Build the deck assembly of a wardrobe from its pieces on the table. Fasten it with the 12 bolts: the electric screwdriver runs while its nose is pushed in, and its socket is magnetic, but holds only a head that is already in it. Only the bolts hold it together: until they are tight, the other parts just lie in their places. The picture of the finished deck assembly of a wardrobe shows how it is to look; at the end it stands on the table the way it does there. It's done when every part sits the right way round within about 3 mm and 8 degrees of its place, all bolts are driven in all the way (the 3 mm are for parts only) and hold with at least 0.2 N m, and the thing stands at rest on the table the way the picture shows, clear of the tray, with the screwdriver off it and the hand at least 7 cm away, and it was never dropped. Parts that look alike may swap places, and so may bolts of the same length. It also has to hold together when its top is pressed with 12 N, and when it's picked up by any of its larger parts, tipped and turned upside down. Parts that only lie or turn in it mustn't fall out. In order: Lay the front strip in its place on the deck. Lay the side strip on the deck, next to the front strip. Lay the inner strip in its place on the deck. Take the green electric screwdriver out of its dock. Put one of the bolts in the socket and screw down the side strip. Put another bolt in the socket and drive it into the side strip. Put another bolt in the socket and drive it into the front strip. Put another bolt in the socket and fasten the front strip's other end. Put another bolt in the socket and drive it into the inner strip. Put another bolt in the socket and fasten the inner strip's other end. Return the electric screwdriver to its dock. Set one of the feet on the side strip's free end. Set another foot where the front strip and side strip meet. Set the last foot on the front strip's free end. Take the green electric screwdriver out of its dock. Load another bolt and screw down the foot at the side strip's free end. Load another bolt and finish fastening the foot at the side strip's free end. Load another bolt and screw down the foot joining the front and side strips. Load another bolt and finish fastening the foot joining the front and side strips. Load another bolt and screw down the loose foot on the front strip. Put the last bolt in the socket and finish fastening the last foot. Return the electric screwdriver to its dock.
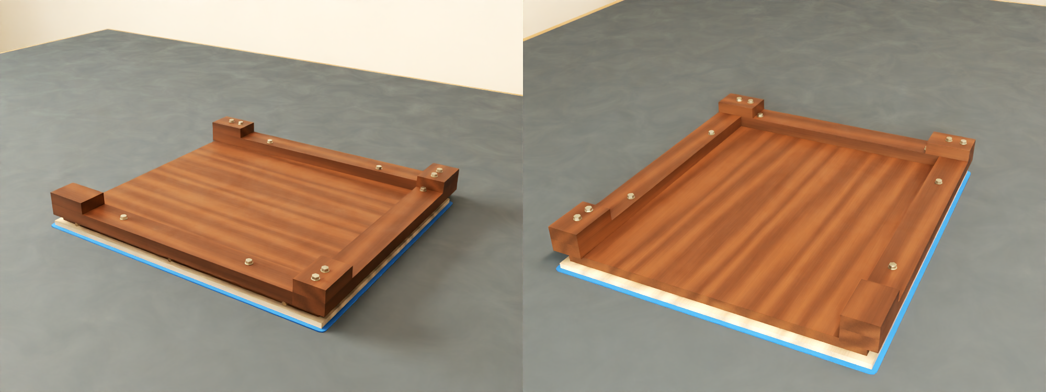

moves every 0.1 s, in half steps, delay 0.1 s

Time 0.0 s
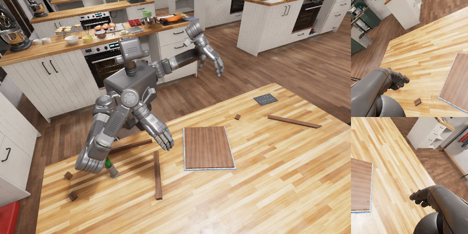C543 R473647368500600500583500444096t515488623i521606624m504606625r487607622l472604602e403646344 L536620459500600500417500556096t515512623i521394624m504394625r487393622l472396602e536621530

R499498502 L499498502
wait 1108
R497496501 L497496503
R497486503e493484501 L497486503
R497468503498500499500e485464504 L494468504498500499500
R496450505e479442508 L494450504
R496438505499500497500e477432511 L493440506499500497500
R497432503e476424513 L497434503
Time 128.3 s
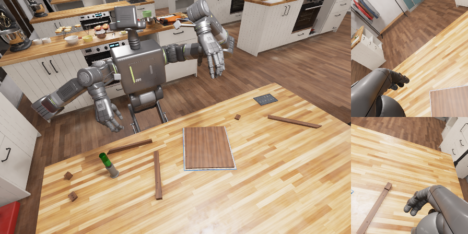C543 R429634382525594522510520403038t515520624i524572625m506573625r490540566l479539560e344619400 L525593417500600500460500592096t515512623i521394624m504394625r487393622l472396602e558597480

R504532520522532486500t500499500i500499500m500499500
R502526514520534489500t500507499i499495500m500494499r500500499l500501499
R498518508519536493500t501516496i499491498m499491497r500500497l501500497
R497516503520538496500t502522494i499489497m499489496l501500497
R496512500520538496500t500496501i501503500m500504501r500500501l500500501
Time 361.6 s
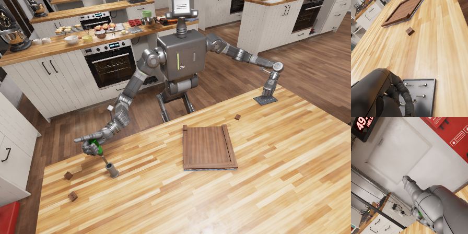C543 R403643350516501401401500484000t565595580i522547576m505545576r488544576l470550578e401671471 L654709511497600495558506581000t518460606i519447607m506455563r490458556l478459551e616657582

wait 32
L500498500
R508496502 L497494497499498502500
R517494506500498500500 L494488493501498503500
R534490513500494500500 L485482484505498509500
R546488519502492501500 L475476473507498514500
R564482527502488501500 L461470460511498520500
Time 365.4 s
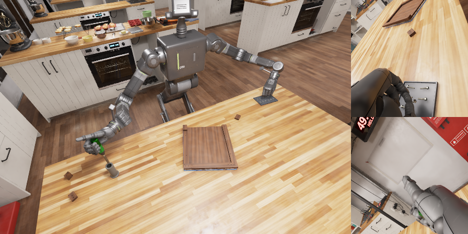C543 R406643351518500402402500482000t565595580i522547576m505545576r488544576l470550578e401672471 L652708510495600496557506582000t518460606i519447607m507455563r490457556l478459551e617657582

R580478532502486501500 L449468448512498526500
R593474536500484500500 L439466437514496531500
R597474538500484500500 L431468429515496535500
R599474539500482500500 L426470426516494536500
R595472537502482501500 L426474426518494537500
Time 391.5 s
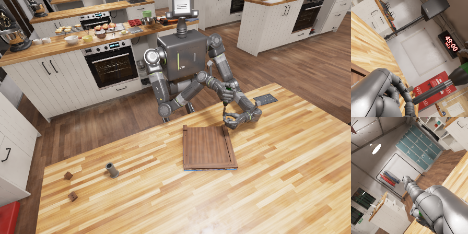C543 R569626418595501469469499405000t565596580i522545575m505544575r488542575l471549578e473679454 L553671422405482524525501597000t518460606i519447608m507455563r490457556l478459551e586681509

R498496504r500500497 Lt500503500i499497500
Rl500499499 Lt500505500i499494500m500500501
Lt500505500i499494500m500501505r500501502l500501501
Lt500504500m500502507r500502506l501502505
Rr500500497 Lm500502508r500502504l501501504
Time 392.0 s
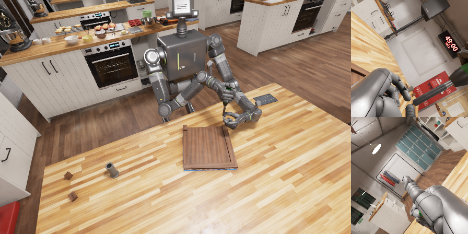C543 R569626418595501469469499405000t565596580i522545575m505543575r488542574l471548577e473679454 L553671422405482524525501597002t518465606i518441607m507455564r490457556l478459551e586681509

Li500499500m500500506r500502507l501502504
R497496501 L499498502m500500502l501502503
L502498501m500500502r500501505
R497494501 L512500499t500501500m500500502r500500502l500500502
R497492501 L524502496
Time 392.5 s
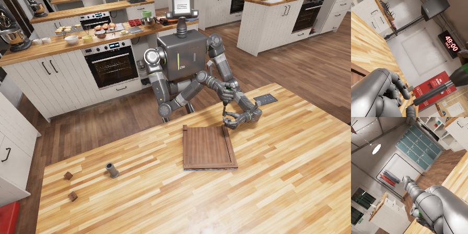C543 R569626418595501469469499405000t565596580i522545575m505543575r488542574l471548577e473679454 L553671422405482524525501597004t518467606i518438608m507457572r490460565l479462557e587681509

R499492502499498502500 L534508498503500493500r500500501
R501496503499496502500 L538512504507502485500t500500501l500499501
R509518504499492502500 L532514512509504476500e544482509
R515546507502486501500 L525516522511504467500l500500501
R522578510502480501500 L518518528513504462500
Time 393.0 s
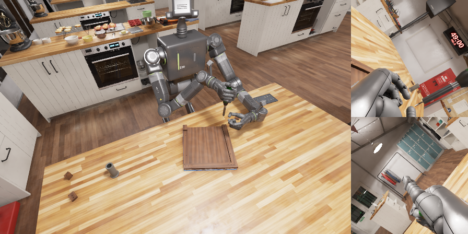C543 R570626418596501472472498404000t565596580i522545575m505543575r488542574l471548577e472679453 L561674422404488525525495597005t518467606i518438608m507457574r490460566l479461559e592677508

R523592513500476500500e442516506 L517520530514504460500
R523600513499476502500e439504494 L515522529514506460500
R519596511499478502500 L516522527514506460500
R514584508501484503500 L514520526514506460500
R508570506502488501500l500499499 L513520528514506460500
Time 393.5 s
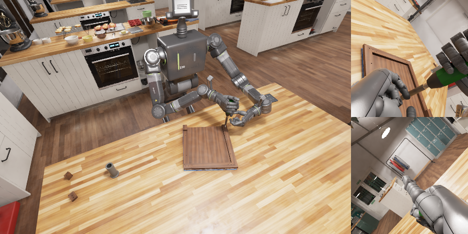C543 R576648421599501489489498401000t565596580i522545575m505543575r488542574l471548577e461682454 L565680429406516529525477594005t518467607i518438608m507457574r490460566l478461559e602673514

R503548503 L513518528514506460500
R500528500 L515518529514506460500
R498512499499500502500r500500497 L515518529514504460500
L516518527514504460500
R497498501 L514520526514504460500
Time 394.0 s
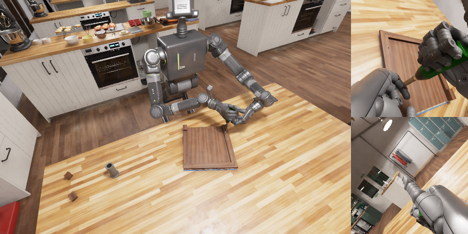C543 R577659422600501494494499400000t565596580i522545575m505543575r488542574l471548577e458685458 L569686436417542536518459589005t518467607i518438608m507457574r490460566l478461559e610668517

L514518526513506462500
L510514522512504470500
L506510516507504479500
L503504508503502488500
hold
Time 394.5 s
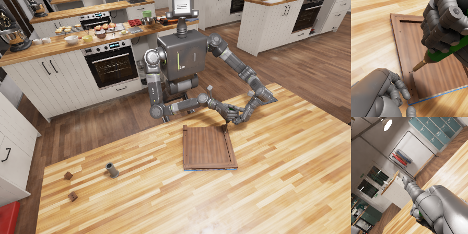C543 R577659422600501494494499400000t565596580i522545575m505543575r488542574l471548577e458685458 L573691441431558543508447584005t518467607i518438608m507457574r490460566l478461559e614663518

hold
hold
hold
hold
hold
hold
hold
hold
hold
hold
L497498501
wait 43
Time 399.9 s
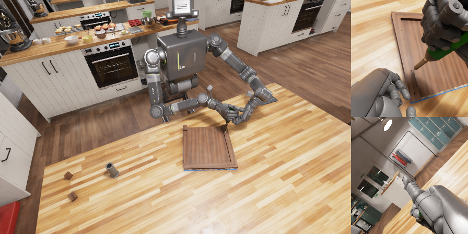C543 R577659422600501494494499400000t565596580i522545575m505543575r488542574l471548577e458685458 L574692441433560544507446584005t518467607i518438608m507457574r490460566l478461559e615663518

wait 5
R499496502
R504498502
R509498504
R507500503
R502500501
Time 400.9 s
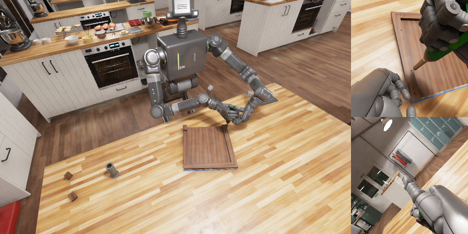C543 R578660422600502494494499400000t565596580i522545575m505543575r488542574l471548577e459685458 L574692441433560544507446584005t518467607i518438608m507457574r490460566l478461559e615663518

R496502500
R494502499
R494504499
R494504499
R496504500
